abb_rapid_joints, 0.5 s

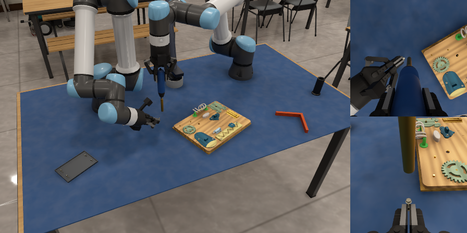R joints -24 3 137 96 53 33, 368 -256 80, -26 77 -58, 95 31 -2, 2. L joints 54 28 62 90 90 42, 356 -216 299, 0 0 -100, 21 98 0, 32. Camera 1337 -579 925, -71 31 -63, 40 92 1
T_ROB_R: MoveAbsJ [-24.3,2.8,136.9,96.0,53.4,33.3], vmax, fine, tool0;
T_ROB_R: g_MoveTo 2.0;
T_ROB_L: MoveAbsJ [54.2,27.6,62.4,90.1,90.3,42.3], vmax, fine, tool0;
T_ROB_L: g_MoveTo 32.1;

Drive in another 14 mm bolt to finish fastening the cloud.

T_ROB_R: MoveAbsJ [-26.6,15.7,131.7,79.3,48.5,15.4], vmax, fine, tool0;
T_ROB_R: g_MoveTo 0.0;
T_ROB_L: MoveAbsJ [54.1,28.0,63.6,91.6,89.9,42.2], vmax, fine, tool0;
T_ROB_L: g_MoveTo 0.0;
